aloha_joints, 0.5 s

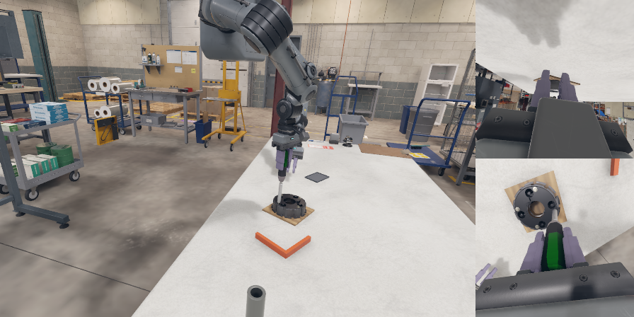R joints 74 42 -119 117 -58 -27 4, 301 -200 207, -1 1 -100, -41 -91 0, 28. L joints 43 44 -123 89 7 4 -144, 259 124 63, 9 -69 -72, 99 14 0, 18. Torso joints 637. Base. Camera 525 -1080 549, -40 85 -34, 90 43 4
[0.756, 0.769, -2.138, 1.552, 0.126, 0.072, -2.516, 0.19, 1.290, 0.741, -2.072, 2.046, -1.020, -0.479, 0.069, 0.30, 0.637, 0.000, 0.000, 0.000]

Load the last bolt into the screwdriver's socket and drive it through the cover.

[0.756, 0.772, -2.139, 1.554, 0.126, 0.071, -2.517, 0.19, 1.279, 0.740, -2.075, 2.038, -1.006, -0.482, 0.056, 0.00, 0.637, 0.000, 0.000, 0.000]
